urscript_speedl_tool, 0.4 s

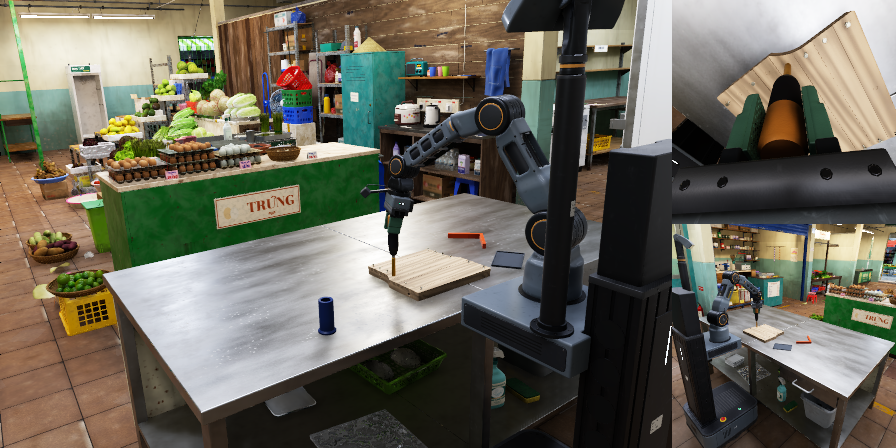R 152 470 1557, -20 98 -3, -14 0 99, 33. Base. Camera 1415, -1 28 96, 100 4 0

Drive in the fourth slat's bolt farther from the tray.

speedl(in_tool([0.016, 0.028, -0.061, 0.00, 0.00, 0.00]), a=5)
rq_move(255)
set_base([0.000, 0.000, 0.000])
